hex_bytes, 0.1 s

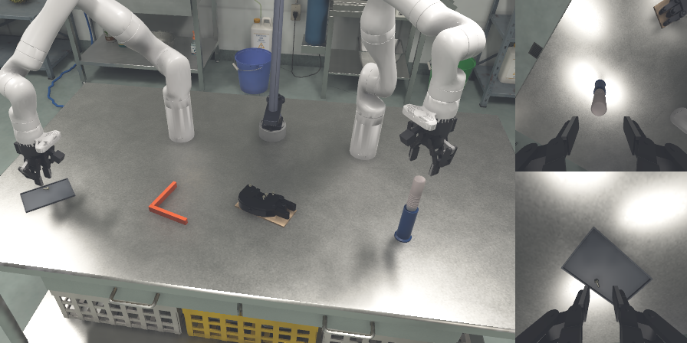R -661 906 1075, -7 100 2, -31 -1 -95, 32. L 415 704 893, 0 100 0, -48 0 88, 62. Camera 978, 0 64 77, 100 0 0

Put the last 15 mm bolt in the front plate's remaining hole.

7FC7F58147FB8007C7CBF80080080080080080044F
